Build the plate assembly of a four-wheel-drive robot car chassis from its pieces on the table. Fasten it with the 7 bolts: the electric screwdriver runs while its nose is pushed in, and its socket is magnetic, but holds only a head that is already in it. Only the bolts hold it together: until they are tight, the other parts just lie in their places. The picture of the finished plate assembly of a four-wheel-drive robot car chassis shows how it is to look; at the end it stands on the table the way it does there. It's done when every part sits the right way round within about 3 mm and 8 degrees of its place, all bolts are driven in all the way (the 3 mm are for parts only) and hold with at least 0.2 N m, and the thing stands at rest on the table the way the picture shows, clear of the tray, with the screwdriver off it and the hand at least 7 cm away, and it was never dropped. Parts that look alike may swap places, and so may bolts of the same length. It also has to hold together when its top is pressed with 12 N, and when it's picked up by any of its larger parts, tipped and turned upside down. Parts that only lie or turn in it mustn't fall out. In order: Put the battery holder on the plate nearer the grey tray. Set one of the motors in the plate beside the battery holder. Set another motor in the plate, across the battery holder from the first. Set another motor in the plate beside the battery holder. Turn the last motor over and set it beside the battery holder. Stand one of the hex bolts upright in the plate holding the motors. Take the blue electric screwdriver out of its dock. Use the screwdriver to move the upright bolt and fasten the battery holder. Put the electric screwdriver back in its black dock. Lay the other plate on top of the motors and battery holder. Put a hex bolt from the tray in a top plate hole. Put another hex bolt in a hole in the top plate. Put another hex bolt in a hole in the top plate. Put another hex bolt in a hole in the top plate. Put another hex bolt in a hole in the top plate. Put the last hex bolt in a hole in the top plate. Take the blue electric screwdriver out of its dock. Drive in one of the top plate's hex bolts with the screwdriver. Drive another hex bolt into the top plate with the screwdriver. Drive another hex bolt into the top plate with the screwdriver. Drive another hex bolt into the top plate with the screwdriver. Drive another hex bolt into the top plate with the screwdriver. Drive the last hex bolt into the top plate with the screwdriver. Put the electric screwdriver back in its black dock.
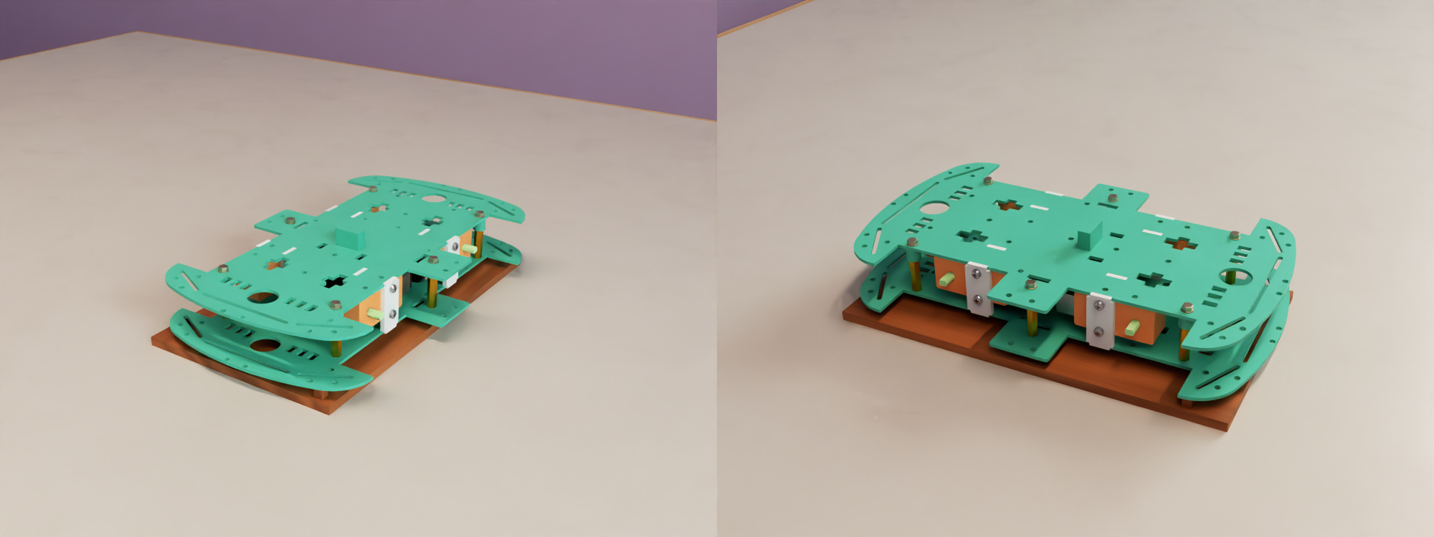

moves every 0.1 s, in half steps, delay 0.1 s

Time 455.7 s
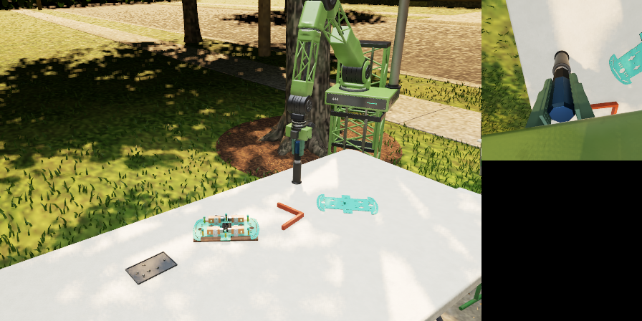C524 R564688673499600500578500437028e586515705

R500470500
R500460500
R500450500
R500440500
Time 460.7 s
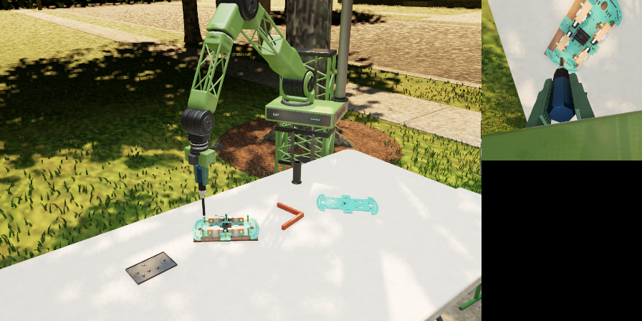C524 R460674575500600499577500437028e495518633

B519490502
B511494501
B504497500
hold
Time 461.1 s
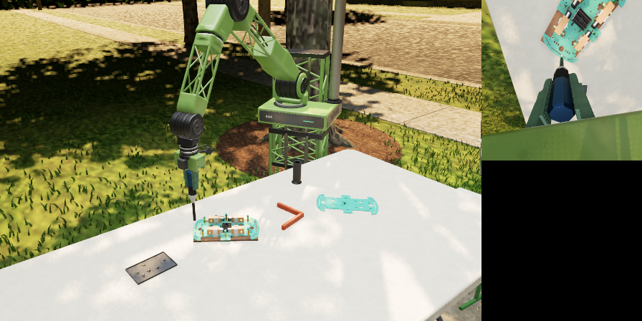C524 R454674569500600500578500437028e490518629

hold
hold
hold
hold
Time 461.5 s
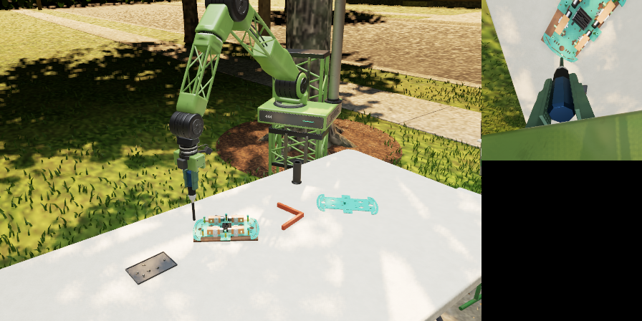C524 R454674570499600499578500437028e490518629

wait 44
R500504500
R501512498
R501522498
R501530498
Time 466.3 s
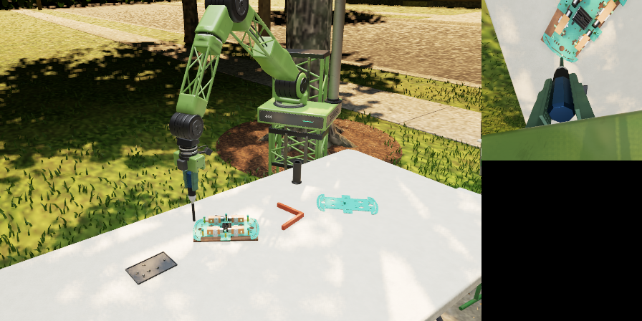C524 R454676569499600499578500437028e489520628

R503536500
R503538500
R500528500
R499516502
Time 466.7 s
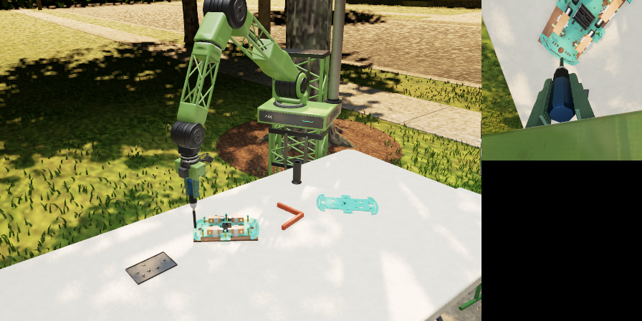C524 R455683569500600499578500437028e488524625

R499510502
R500506500
R500504500
R500508500
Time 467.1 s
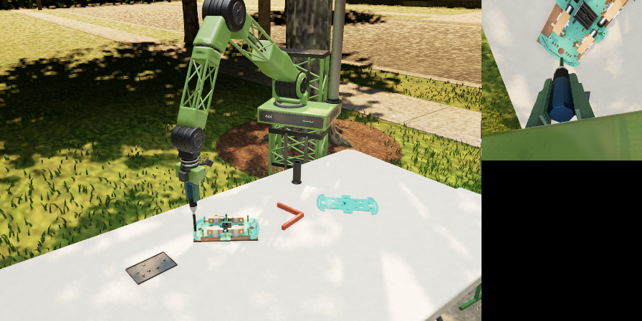C524 R454686569500600499578500437028e487526624

R500510500
hold
R500508500
hold
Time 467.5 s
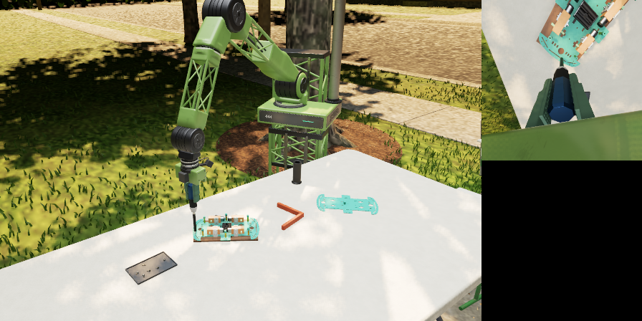C524 R454687569500600499578500437028e487527624

hold
hold
R500502500
R500500500
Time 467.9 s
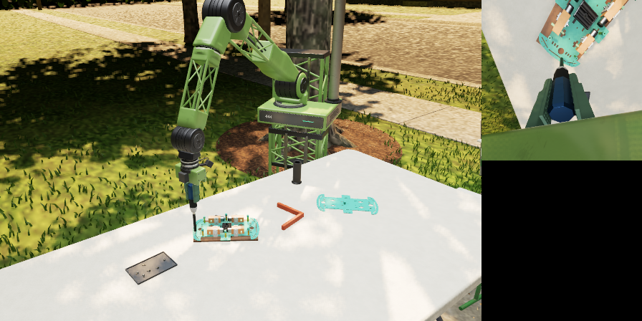C524 R454687569500600499578500437028e487526624

R499500502
hold
hold
hold
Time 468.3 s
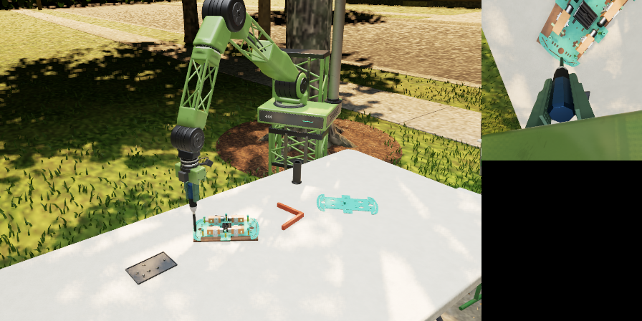C524 R454686569500600499578500437028e487526624

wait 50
R500502500
R500500500
R500494500
R500486500
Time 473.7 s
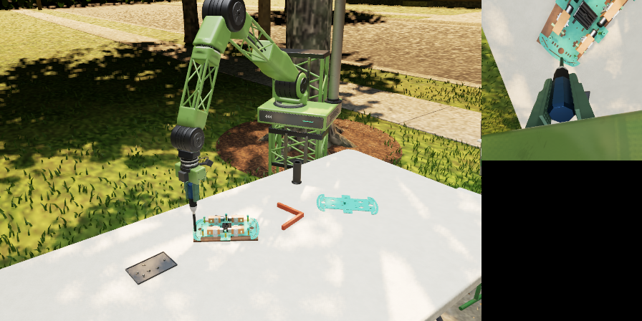C524 R454686569500600499578500437028e487526624

R500476500
R502468501
R507462501
R514460502
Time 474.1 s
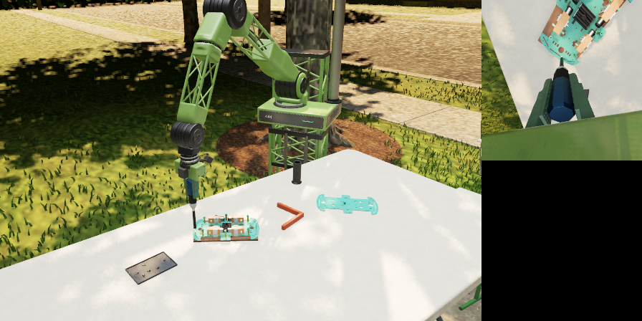C524 R455681570500600499578500437028e489521627

R530470505
R546482506
R556488506
R562494509
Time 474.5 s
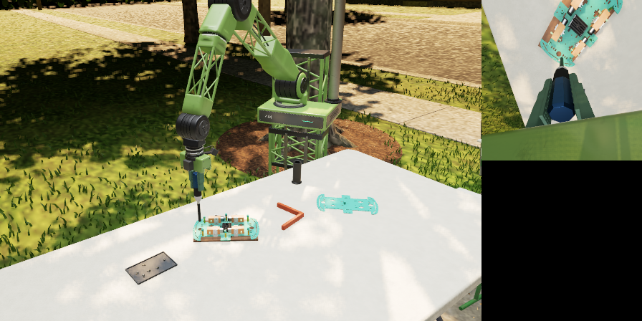C524 R461675570499600499578500437028e494517628

R562496509
R560496507
R559498509
R554502508
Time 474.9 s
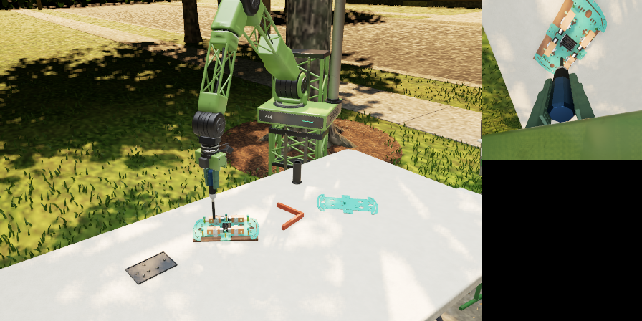C524 R476674572499600499578500437028e504512627

R540510506
R526518504
R511520502
R503514500
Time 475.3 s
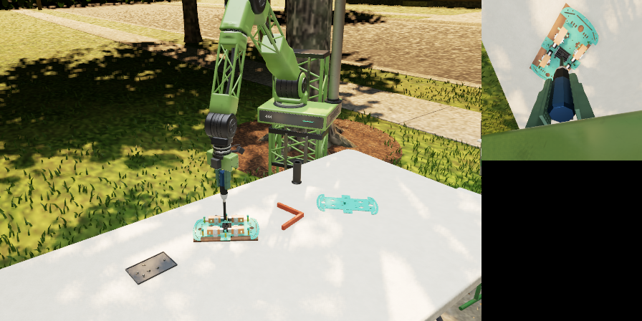C524 R484678573500600499578500437028e507513624

R500506500
hold
hold
hold
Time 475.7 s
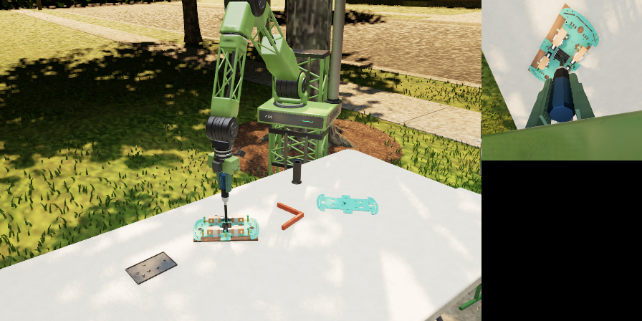C524 R484679573500600499578500437028e507514624

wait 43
R500502500
R500508500
R500512500
R500514500
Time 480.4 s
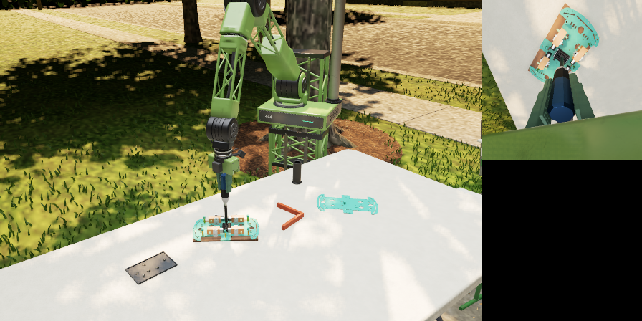C524 R484681573500600499578500437028e506515623

R500512500
R500510500
R502506501
R502504501
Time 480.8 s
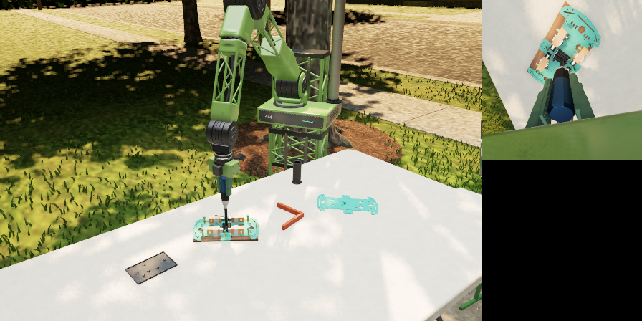C524 R484683573500600499578500437028e506517622

R500504500
hold
hold
hold
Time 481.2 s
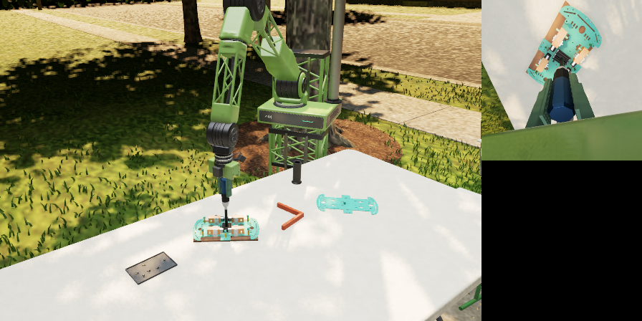C524 R484684573500600499578500437028e505517621

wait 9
R500500500
hold
R500502500
R500504500
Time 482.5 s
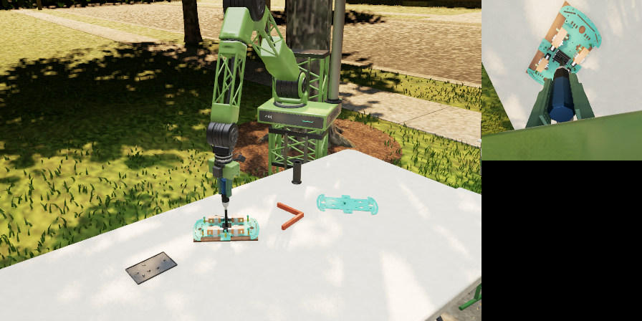C524 R484685573500600499578500437028e505518621

R500504500
R500502500
R500502500
R500502500
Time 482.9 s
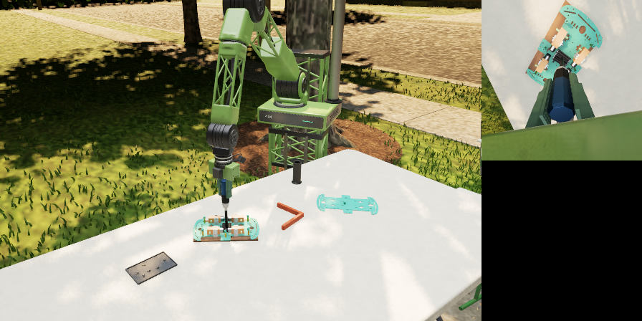C524 R484686573500600499578500437028e505519620

R500502500
hold
R500500500
R500500500
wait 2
R500502500
hold
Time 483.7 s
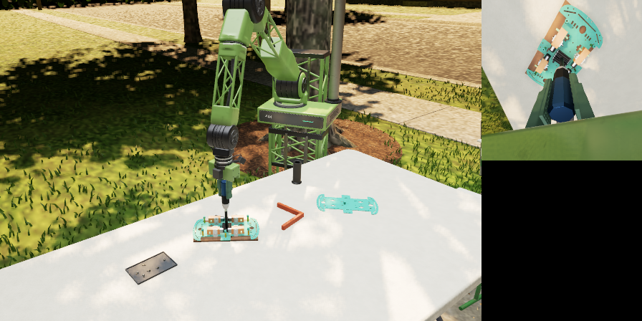C524 R484686573500600499578500437028e505519620

hold
hold
R500504500
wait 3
R500504500
hold
hold
R499506502
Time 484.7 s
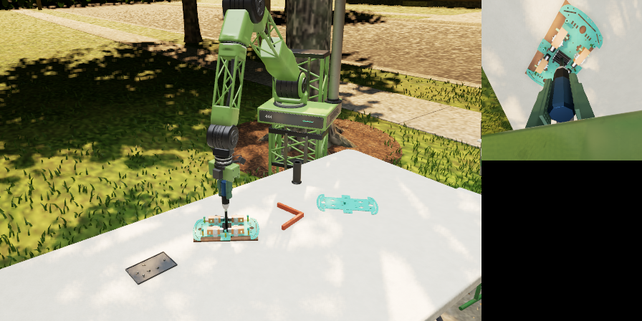C524 R484686573500600499578500437028e505519620

hold
hold
hold
R500506500
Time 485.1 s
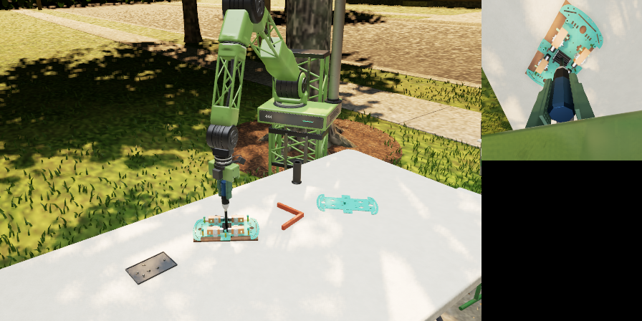C524 R484687573500600499578500437028e505519620

hold
R501506498
R500506500
hold
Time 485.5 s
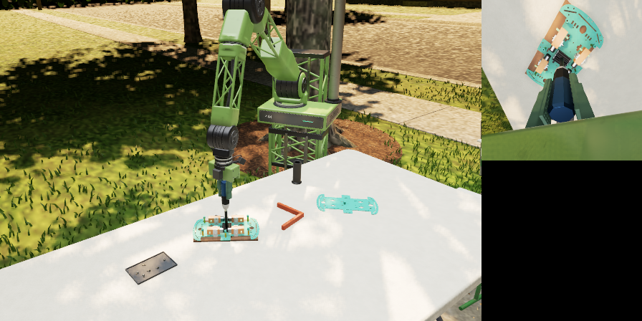C524 R484687573500600499578500437028e505519620

R500506500
hold
R500508500
hold
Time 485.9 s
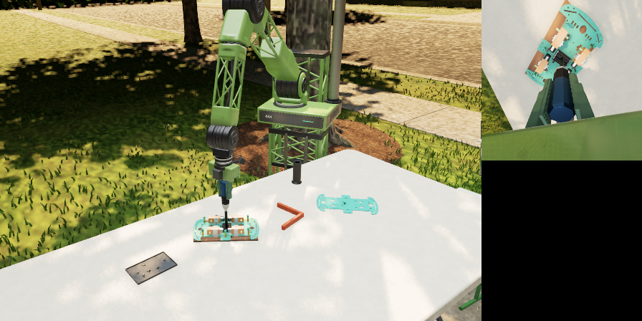C524 R484687573500600499578500437028e505519620

hold
hold
hold
hold
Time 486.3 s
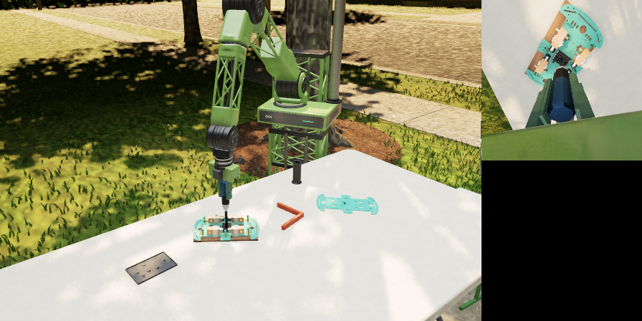C524 R484687573500600499578500437028e505519620

hold
hold
hold
hold
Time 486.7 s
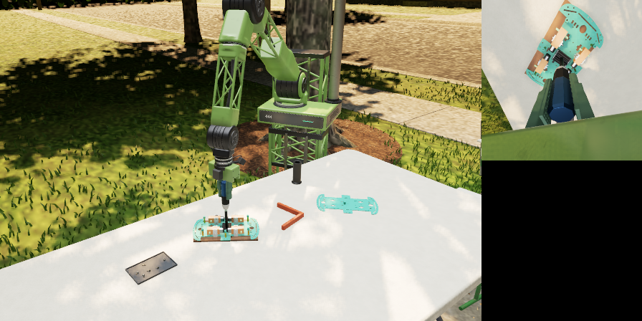C524 R484687573499600499578500437028e505519620

hold
hold
hold
hold
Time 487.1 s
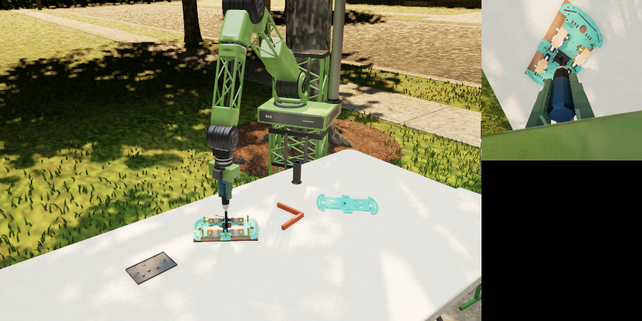C524 R484687573500600499578500437028e505519620

hold
hold
hold
R500508500
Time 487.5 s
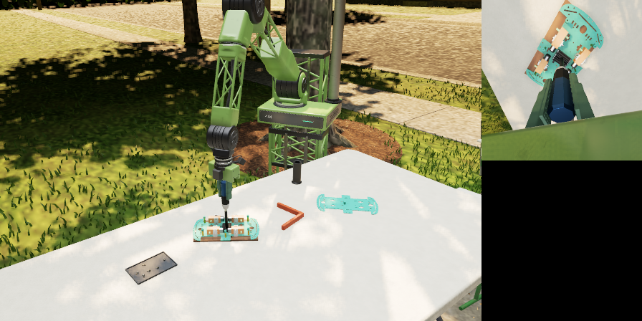C524 R484687573500600499578500437027e505520620

R500506500
hold
hold
hold
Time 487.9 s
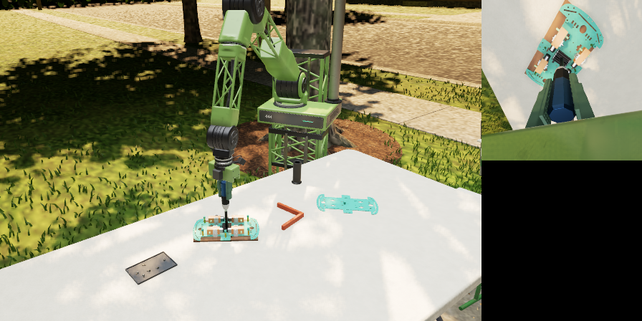C524 R484687573499600499578500437028e505520620

hold
hold
hold
hold
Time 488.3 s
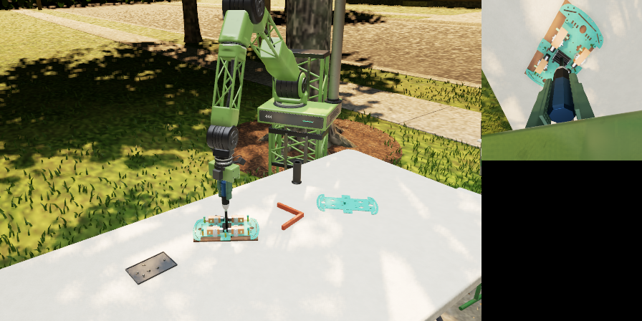C524 R484687573500600499578500437028e505520620

hold
hold
hold
hold
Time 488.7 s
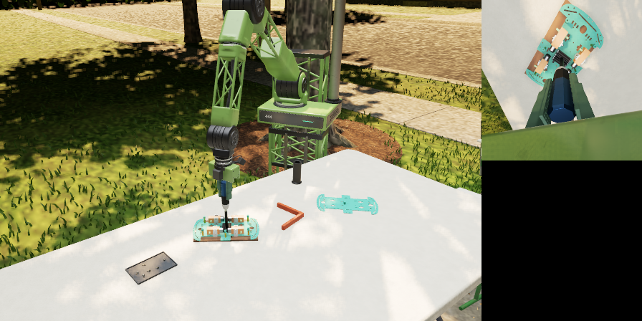C524 R484687573500600499578500437028e505520620

hold
hold
hold
hold
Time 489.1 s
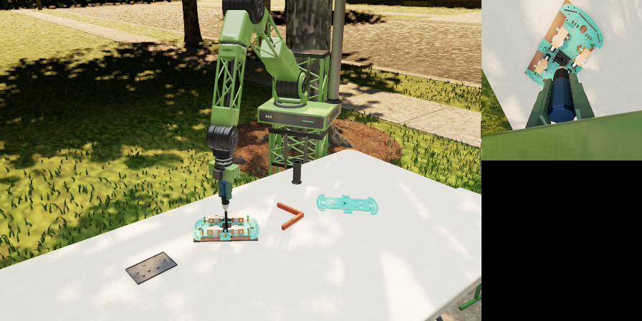C524 R484687573499600499578500437028e505520620

hold
hold
hold
hold
